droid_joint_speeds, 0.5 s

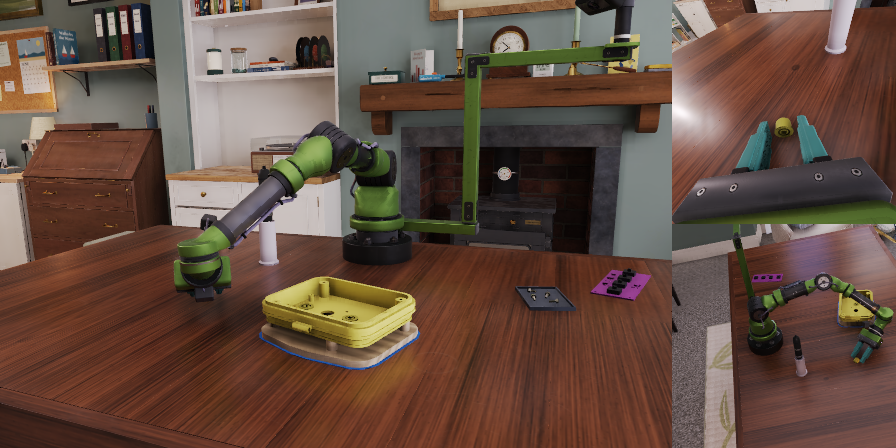R joints -6 73 -35 62 -47 109 -86, 391 -222 21, -70 -50 -51, -58 82 0, 38. Camera 1210 401 343, -90 -38 -20, -38 92 -2

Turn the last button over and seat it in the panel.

[-0.01, 0.07, -0.03, -0.07, -0.07, 0.11, -0.06, 0.60]
